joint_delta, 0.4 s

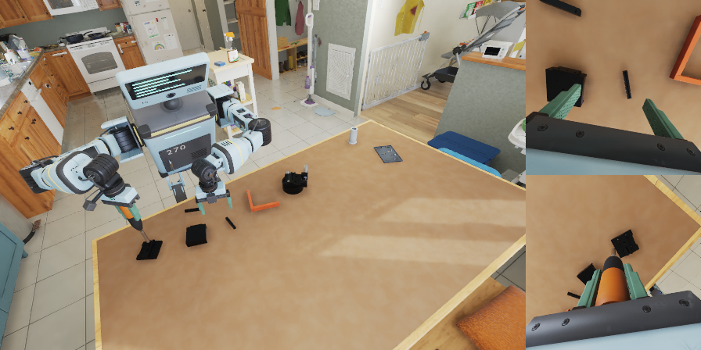R joints 136 56 -89 104 102 -101 94, 495 -301 1002, 0 0 -100, -71 -71 0, 36. L joints 119 9 -90 85 90 -91 57, 501 -16 867, -3 2 -100, 33 94 0, 104. Torso joints 356. Base. Camera 1271 -145 1617, -70 33 -63, 50 86 -11

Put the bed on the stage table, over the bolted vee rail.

R501499501500501499501490 L500501500502500500500500 B500453500
